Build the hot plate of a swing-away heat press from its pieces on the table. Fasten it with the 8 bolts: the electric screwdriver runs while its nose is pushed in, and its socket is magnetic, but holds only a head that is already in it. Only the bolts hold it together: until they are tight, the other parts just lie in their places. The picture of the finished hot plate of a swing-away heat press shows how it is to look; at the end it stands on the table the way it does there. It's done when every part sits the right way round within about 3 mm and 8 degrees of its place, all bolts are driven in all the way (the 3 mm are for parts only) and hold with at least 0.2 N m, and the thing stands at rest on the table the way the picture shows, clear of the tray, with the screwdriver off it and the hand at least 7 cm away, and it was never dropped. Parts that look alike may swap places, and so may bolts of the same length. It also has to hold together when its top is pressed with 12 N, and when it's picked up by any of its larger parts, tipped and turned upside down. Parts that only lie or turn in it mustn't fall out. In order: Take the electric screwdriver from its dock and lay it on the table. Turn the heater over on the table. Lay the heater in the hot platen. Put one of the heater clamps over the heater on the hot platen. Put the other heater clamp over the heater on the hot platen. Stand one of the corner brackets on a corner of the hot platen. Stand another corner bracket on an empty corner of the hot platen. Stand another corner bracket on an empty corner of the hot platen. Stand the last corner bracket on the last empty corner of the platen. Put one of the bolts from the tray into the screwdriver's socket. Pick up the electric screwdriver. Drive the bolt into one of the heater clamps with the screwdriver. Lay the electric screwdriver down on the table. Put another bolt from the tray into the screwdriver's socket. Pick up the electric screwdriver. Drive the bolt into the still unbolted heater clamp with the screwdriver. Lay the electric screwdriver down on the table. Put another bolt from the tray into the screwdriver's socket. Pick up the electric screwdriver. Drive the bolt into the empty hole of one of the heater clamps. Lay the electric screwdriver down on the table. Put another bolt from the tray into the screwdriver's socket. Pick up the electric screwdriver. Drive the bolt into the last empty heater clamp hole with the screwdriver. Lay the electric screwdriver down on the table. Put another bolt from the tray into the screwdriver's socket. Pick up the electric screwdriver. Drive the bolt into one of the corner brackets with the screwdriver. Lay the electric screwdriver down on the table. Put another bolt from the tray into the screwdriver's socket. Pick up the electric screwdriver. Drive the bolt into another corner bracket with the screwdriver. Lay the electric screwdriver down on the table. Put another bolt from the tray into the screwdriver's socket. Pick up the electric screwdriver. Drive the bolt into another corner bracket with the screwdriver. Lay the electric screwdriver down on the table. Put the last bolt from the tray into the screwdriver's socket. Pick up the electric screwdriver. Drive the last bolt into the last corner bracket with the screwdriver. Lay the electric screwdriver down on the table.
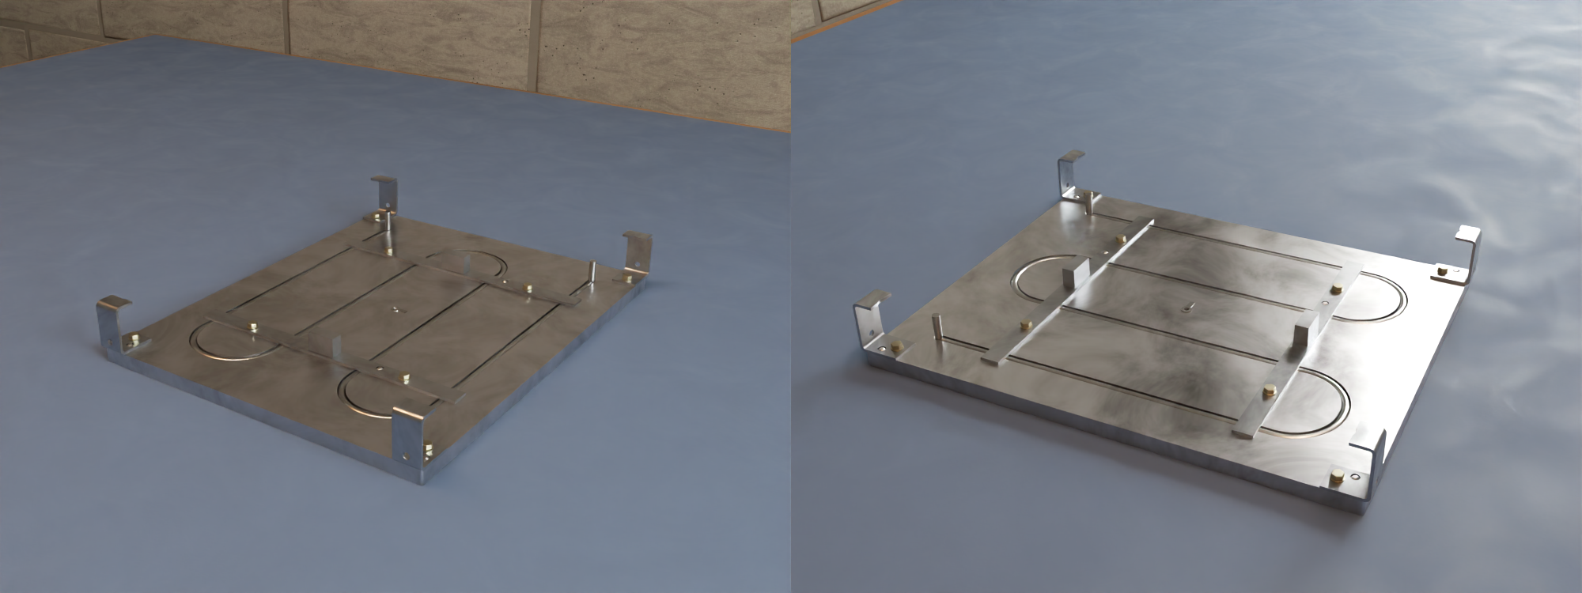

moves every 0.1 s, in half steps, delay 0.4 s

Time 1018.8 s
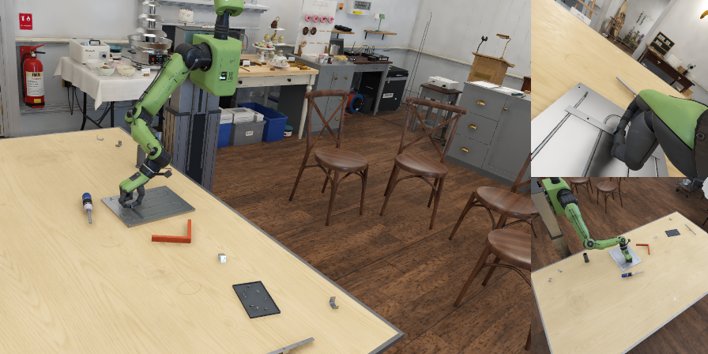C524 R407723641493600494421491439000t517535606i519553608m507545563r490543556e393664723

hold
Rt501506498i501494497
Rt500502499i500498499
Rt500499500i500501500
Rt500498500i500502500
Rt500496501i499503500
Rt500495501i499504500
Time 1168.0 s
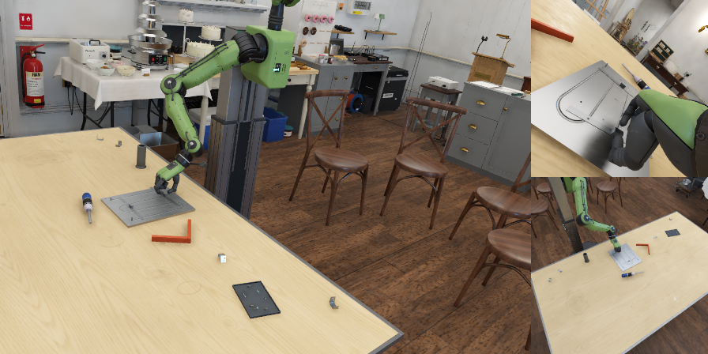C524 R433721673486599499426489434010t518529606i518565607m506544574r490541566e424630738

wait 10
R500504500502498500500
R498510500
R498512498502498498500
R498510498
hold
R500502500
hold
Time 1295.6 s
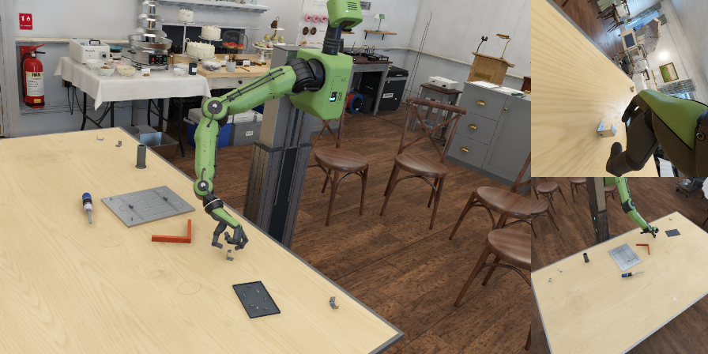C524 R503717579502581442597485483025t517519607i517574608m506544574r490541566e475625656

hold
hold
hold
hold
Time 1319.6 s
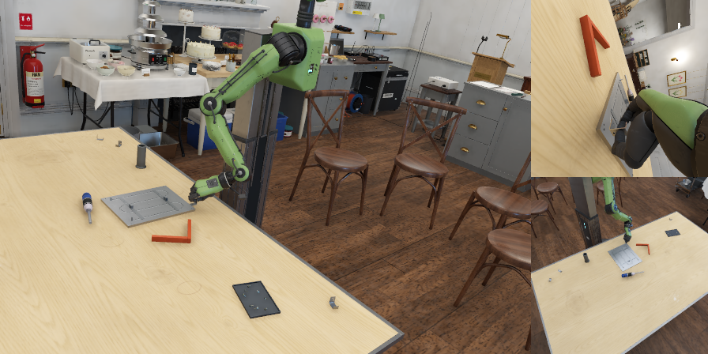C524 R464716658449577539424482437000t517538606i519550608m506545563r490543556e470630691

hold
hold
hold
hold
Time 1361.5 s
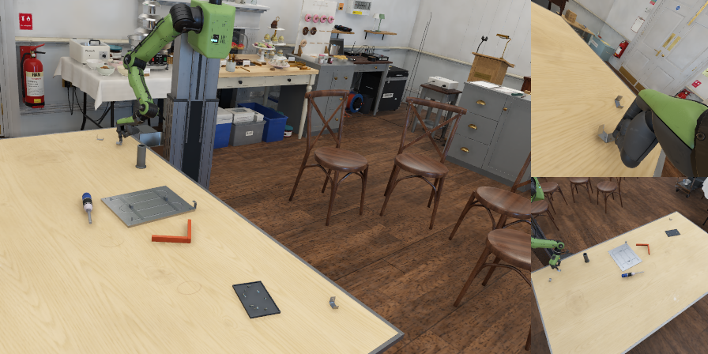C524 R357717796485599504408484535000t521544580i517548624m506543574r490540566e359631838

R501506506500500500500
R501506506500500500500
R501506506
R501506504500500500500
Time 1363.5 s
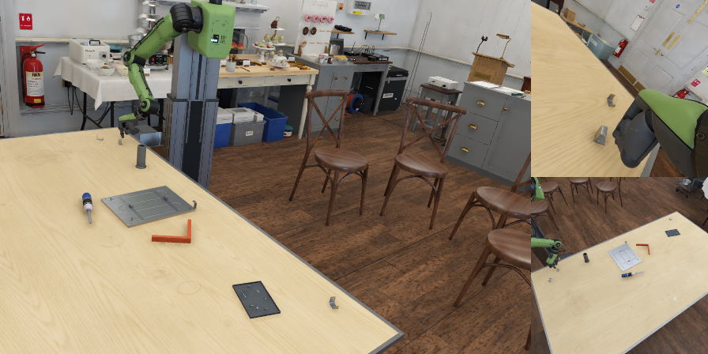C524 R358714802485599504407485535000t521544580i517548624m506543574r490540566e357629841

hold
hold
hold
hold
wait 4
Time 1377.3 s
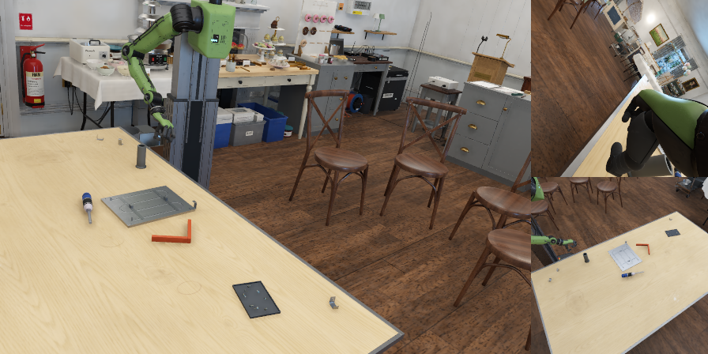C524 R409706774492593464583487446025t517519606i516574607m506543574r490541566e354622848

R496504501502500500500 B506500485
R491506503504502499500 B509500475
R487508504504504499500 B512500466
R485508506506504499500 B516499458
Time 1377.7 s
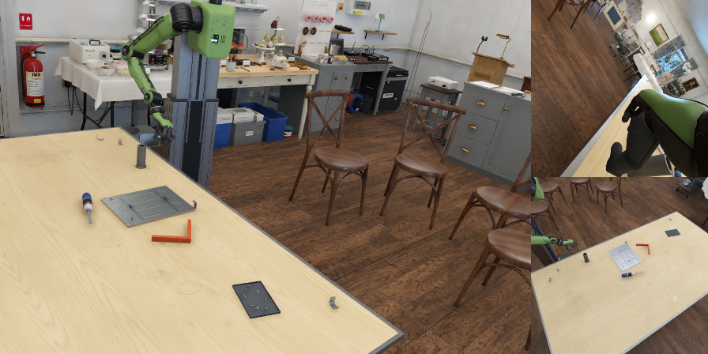C524 R409706774492593465583487445025t517519606i516574607m506543574r490541566e354622848

R486508508506504499500 B519499451
R488508508 B521499444
R491508507504502499500 B523499438
R489506506504504499500 B526498431
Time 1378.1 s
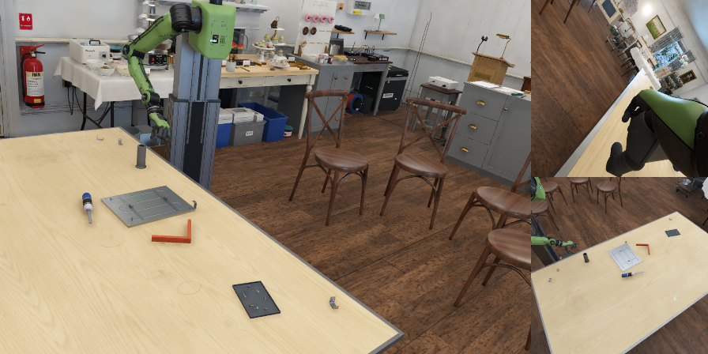C524 R404708774489594467578487439025t517519606i516574607m506543574r490541566e354622850

R490506509504504499500 B528498425
R493506507504502499500 B529498422
R495506505502502498500 B531498420
R495504505502502498500 B532498417
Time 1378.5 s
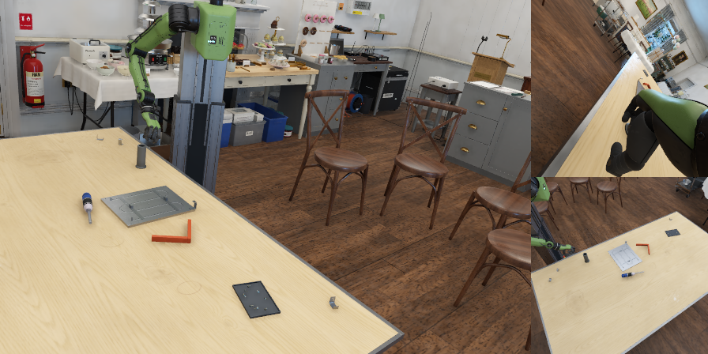C524 R392709776485595473566489425025t517519606i516574607m506543574r490541566e356620856

R497504506502502498500 B532497414
R497504504 B532497413
B532497416
R500500498 B531497418
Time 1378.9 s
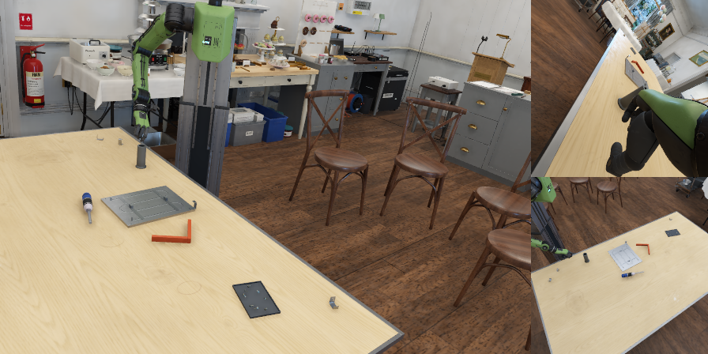C524 R379710780480596479545490411025t517519606i516574607m506543574r490540566e362620864

R501498496 B530497419
R501498496 B529498424
R501498496500498502500 B528498429
R501496492 B526498432
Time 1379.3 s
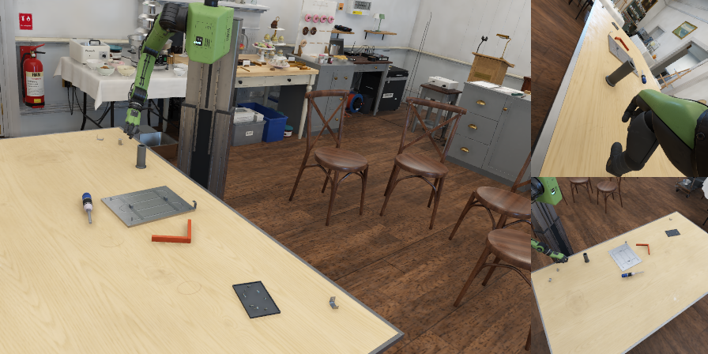C524 R367711787476596486521491403025t517519606i516574607m506543574r490541566e371619872

R501496492500498502500 B524498436
R502496490498496502500 B521498444
R502494490497496504500 B518499452
R500492488497496504500 B515499460
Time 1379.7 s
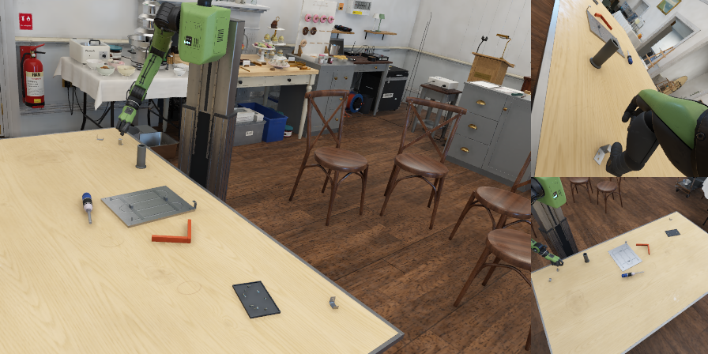C524 R357711793473596491499490400025t517519606i516574607m506543574r490541566e381619876

R500492486499496504500 B512499467
R500494486499496504500 B509499475
R500494486499496504500 B505499484
R501492484499496506500
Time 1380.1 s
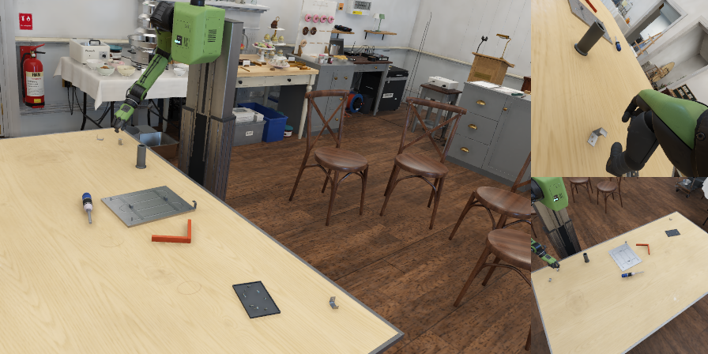C524 R352710798470595494484489402025t517519606i516574607m506543574r490541566e390620877

R503490484499496506500
R502492488
R501496494500498502500
hold
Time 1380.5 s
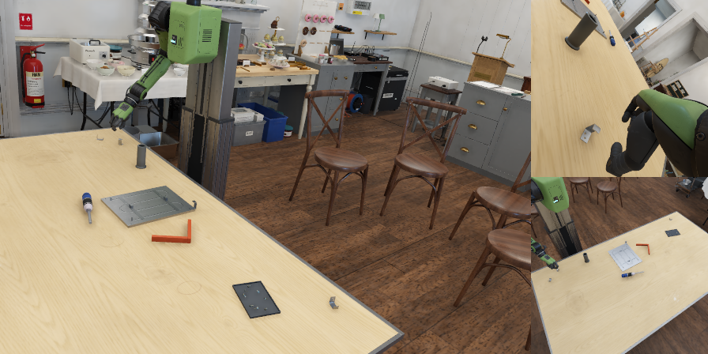C524 R349708799467594495480488403025t517519606i516574607m506543574r490541566e394621877

R500500498
hold
hold
hold
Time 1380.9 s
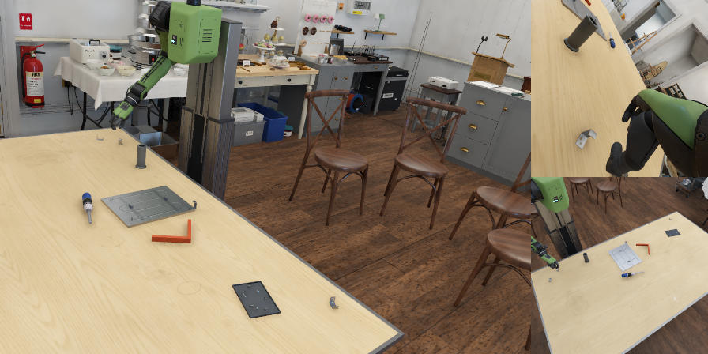C524 R349707796464593494482487403025t517519606i516574607m506543574r490541566e395622876

hold
B500500500
hold
hold
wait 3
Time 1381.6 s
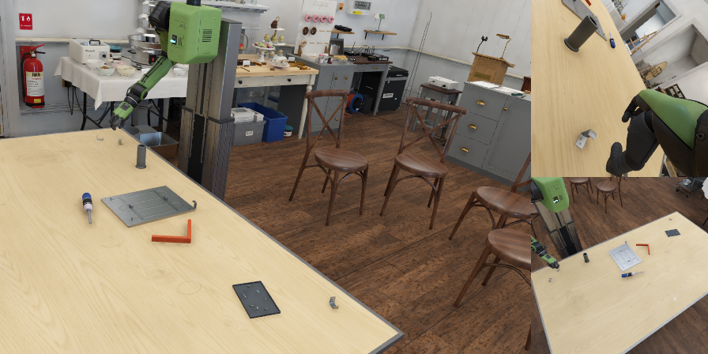C524 R349707796464593494482487403025t517519606i516574607m506543574r490541566e396622876

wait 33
R502504498500500500500
R506512499500500502500
R511522496499500504500
R516532491499500506500
R518538489501502508500
R514540490
R509536493499502504500
R505530497499500504500
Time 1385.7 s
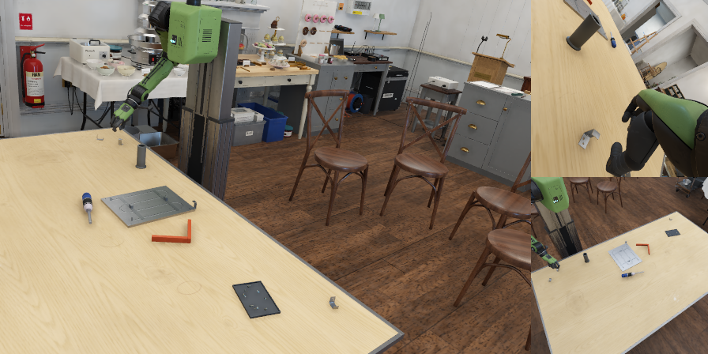C524 R350709796463593494482486403025t517519606i516574607m506543574r490541566e399624874

R502522500
R500516502
R498510502500500500500
R498506502
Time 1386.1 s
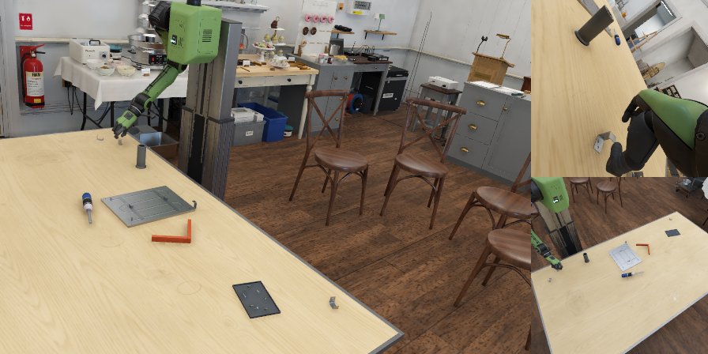C524 R353717794458591495481486403025t517519606i516574607m506543574r490541566e406630868

hold
hold
hold
hold
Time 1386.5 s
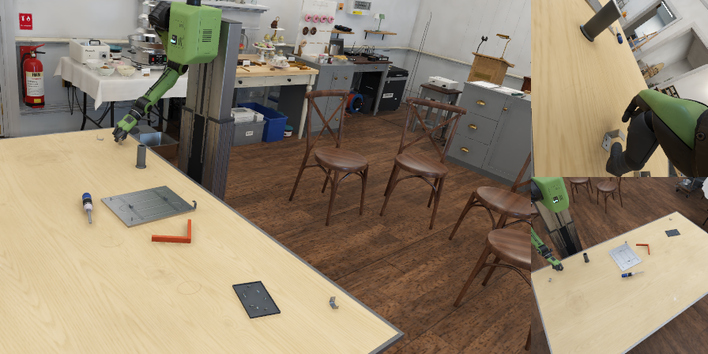C524 R353721794457590495481485403025t517519606i516574607m506543574r490541566e407632865

hold
hold
R500500500500500500500
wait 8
R502504498
R502508498
R502510498500500502500
R500510500
hold
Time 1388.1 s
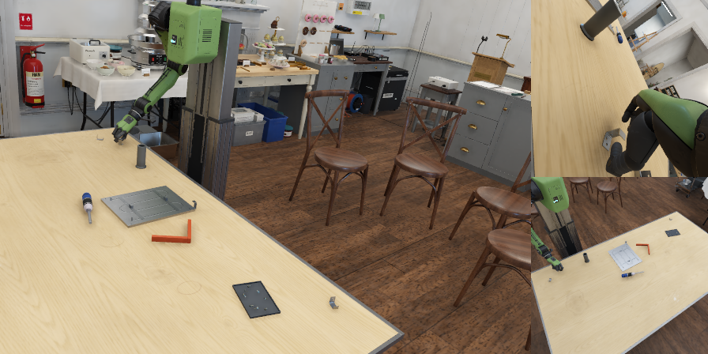C524 R353721794457590495481485403025t517519606i516574607m506543574r490541566e407632865

hold
R500500500
hold
hold
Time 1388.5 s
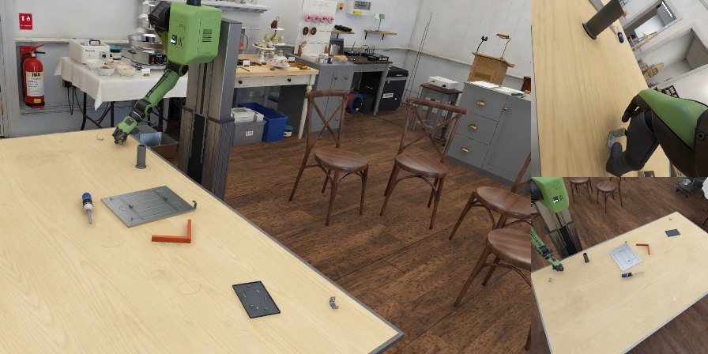C524 R353723794456590495481485403025t517519606i516574607m506543574r490541566e408633864

hold
Rt500505500i500495500
hold
Ri500495500
Ri500495500
Rt501502500i501495500
Rt501502500i501495500
Rt501503500i501495500
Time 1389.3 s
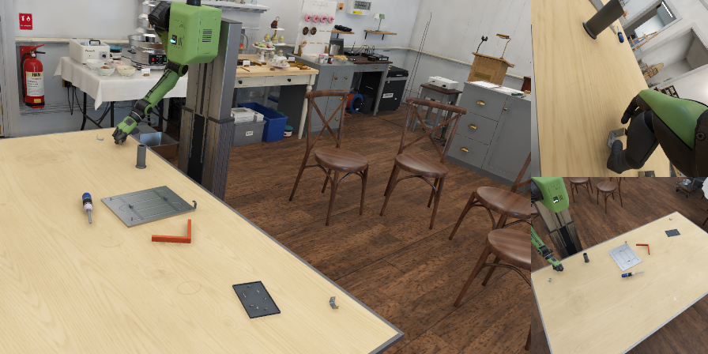C524 R353723794456590495481485403019t517523606i517570608m506543574r490541566e408633864

Rt500504500i500495500
Rt500504500i500495500
Rt500504500i500495500
Rt500504500i501495500
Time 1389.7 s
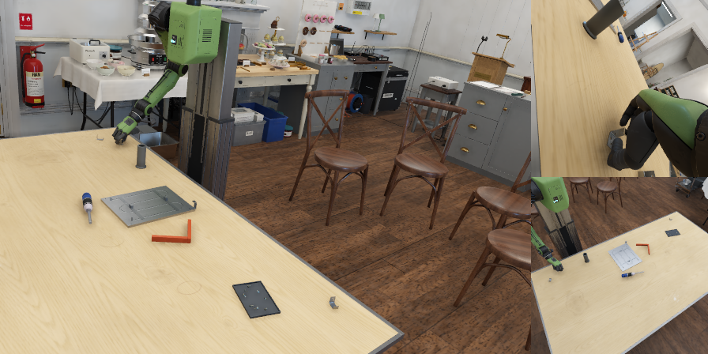C524 R353723794456590495481485403013t517526606i518564608m506543574r490540566e408633864

Rt500504500i501495500
Rt500504500i501495500
Rt500504500i500495500
Rt500504500
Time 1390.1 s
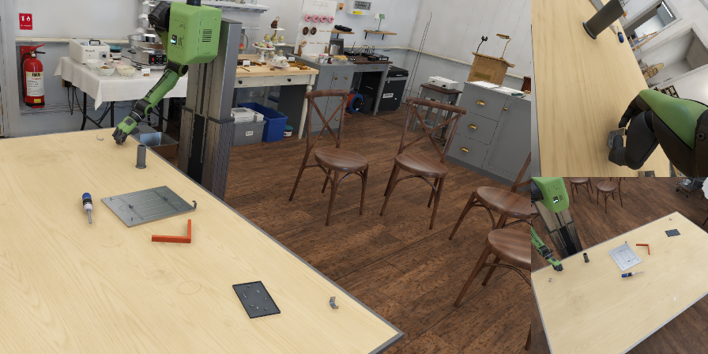C524 R353723794456590495481485403005t517531607i518558608m506543574r490541566e408633864

Rt500503500
Rt500503500
Rt500500499i500499499
Rt500503497i501495497m500500499r500500499
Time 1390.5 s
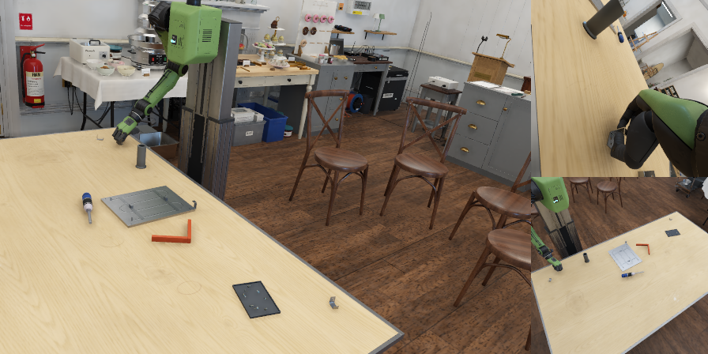C524 R353723794456590495481485403000t517535607i519552608m506543574r490541566e408633864

Rt501507496i502492495m500500497r500500497
Rt501509495i502491494m500500497
Ri502492495m500500497r500500497
Ri502491495m500500497r500500497
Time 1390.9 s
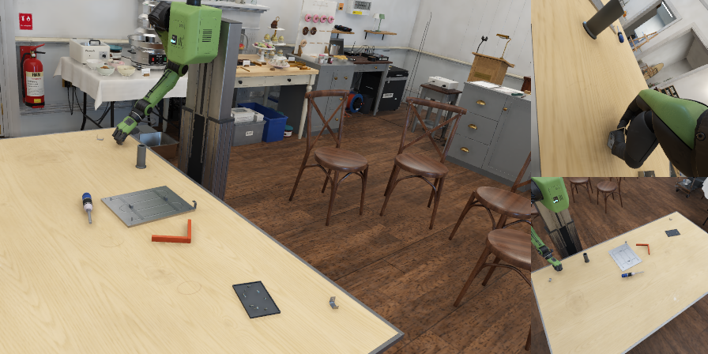C524 R353723794456590495481485403000t517537607i519552608m506543574r490540566e408633864

Rm500500497
Rt501509495m500500497r500500497
Rm500500497
R500496500m500500497r500501497
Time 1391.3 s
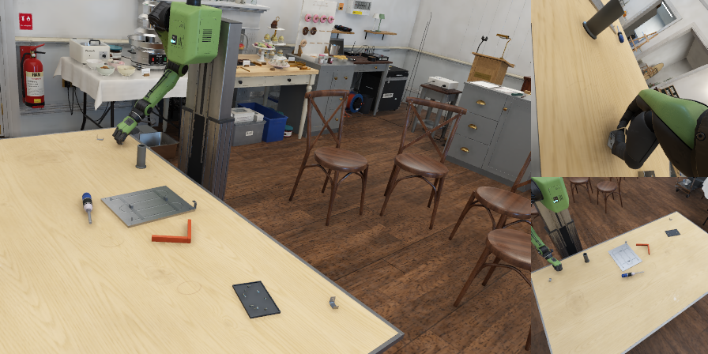C524 R353723794456590495481485403000t517538606i519550607m506543570r490541563e408633864

R500490500m500500497r500501497
R500482500m500501498
R500476500500498498500r500501498
R502478500m500501499
R502482500m500501499r500501499
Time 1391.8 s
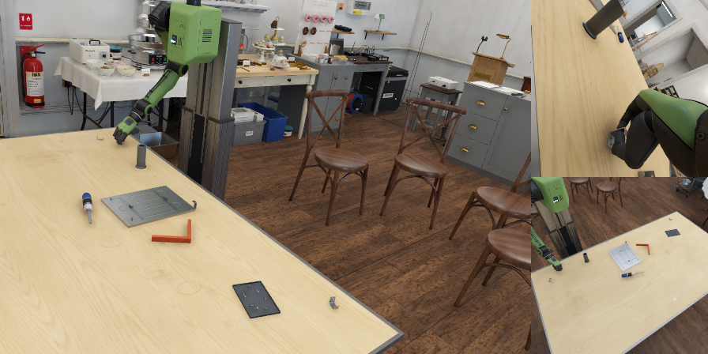C524 R353723794456590495482485403000t517538606i519550608m507543566r490541559e408633864

R500490500
hold
hold
hold
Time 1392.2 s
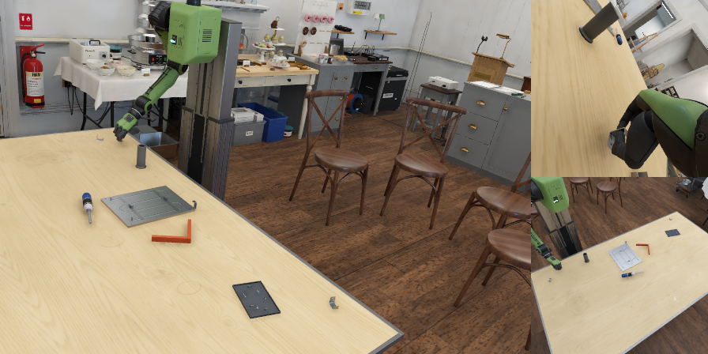C524 R353719794457590494482485403000t517538606i519550608m507544563r490542556e407631867

hold
hold
hold
hold
Rt502509495
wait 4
Ri502492494
hold
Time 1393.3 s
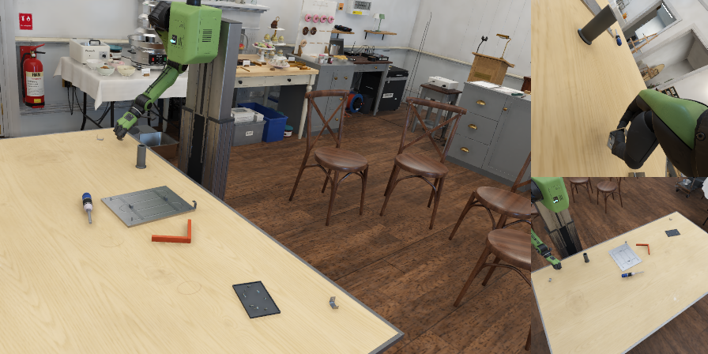C524 R353717794457590494483485403000t517538606i519550608m507545563r490543556e407630867

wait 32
R500498500
R502482498500498500500
R503464496498498498500
R477458494501498496500
R437462491503502496500t502509496
R409470488503506496500
R399474487503510496500
R395476488504514499500
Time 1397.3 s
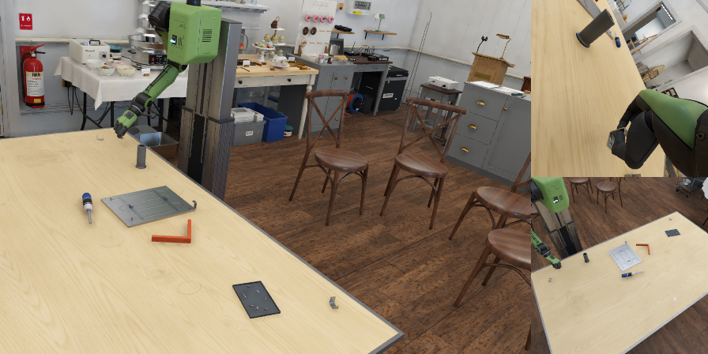C524 R353714794458590493483485403000t517538606i519550608m507545563r490543556e406629869

R394476492506518499500i502491494
R393478498506524499500
R394482504506530499500
R399484511506534499500
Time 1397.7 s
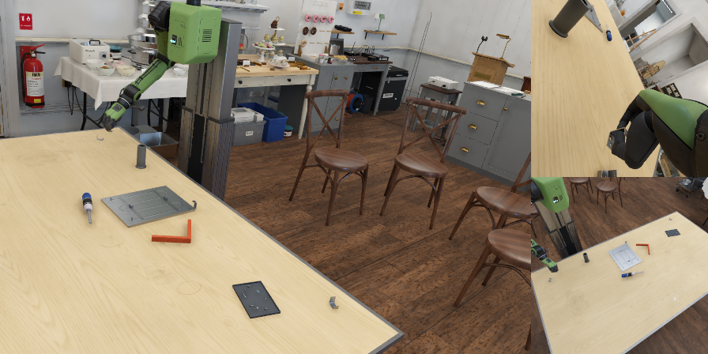C524 R337707792460592496480487403000t518538606i519550608m507545563r490543556e388626872

R408486517504536499500
R417486520504538499500
R427488524504536501500
R433488525504536501500
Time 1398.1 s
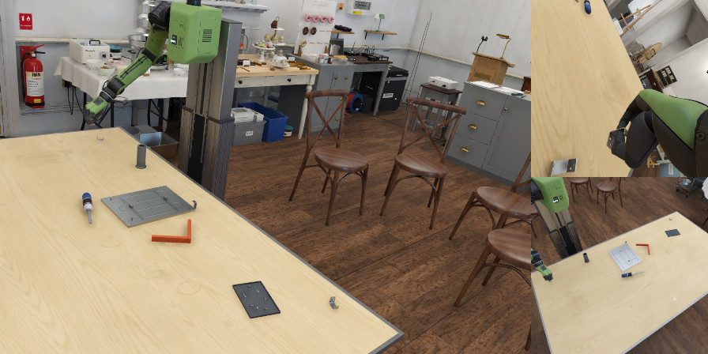C524 R316702793462592507464492407000t518538606i519550608m507545563r490543556e371625870

R438490530504536501500
R442490531504536501500
R446490533502538500500
R452488532502538502500
